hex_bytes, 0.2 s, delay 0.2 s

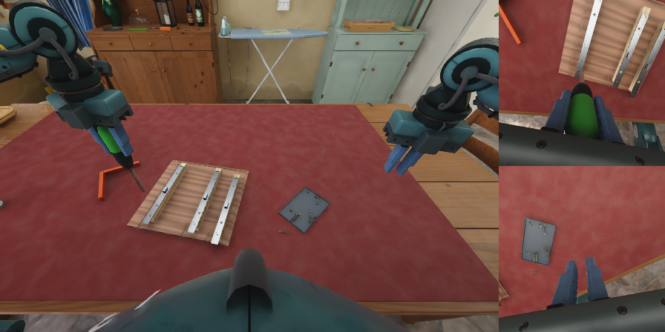R 322 301 299, 0 100 1, 96 0 -28, 14. L -279 262 317, 0 100 0, 99 0 -15, 31. Base. Head 0 45. Camera 532, 0 71 71, 100 0 0

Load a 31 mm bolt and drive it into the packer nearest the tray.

800800800800800800DFC7A77717F47F8805800FF9800800800800800
